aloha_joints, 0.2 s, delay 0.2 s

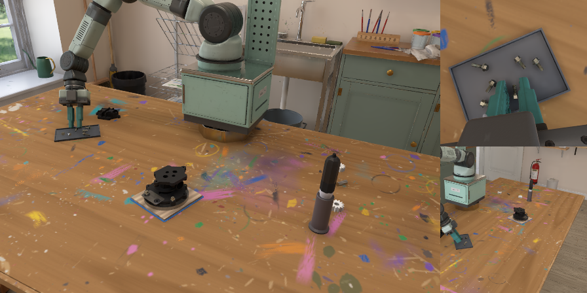R joints 88 70 24 88 13 37 -121, 264 -463 25, 45 29 -85, 54 -84 0, 17. Camera 1057 463 545, -80 -37 -47, -43 90 3
[1.529, 1.219, 0.411, 1.531, 0.232, 0.639, -2.115, 0.18]

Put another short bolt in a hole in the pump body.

[1.528, 1.225, 0.411, 1.528, 0.231, 0.635, -2.116, 0.00]
